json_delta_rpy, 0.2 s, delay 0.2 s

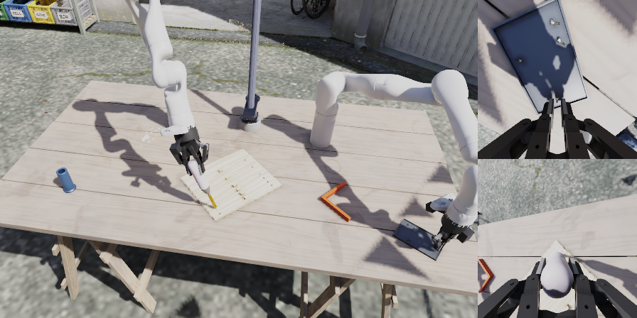R 529 -114 209, 35 28 -89, -6 -95 -32, 35. L 573 708 39, -1 0 -100, -60 80 0, 11. Camera 1323 159 1017, -72 -12 -68, -16 99 0

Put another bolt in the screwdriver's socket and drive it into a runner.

{"right": {"position": {"x": 0.3, "y": 0.1, "z": -1.0}, "grip": 0.30}, "left": {"position": {"x": -0.5, "y": -1.2, "z": -4.5}}}
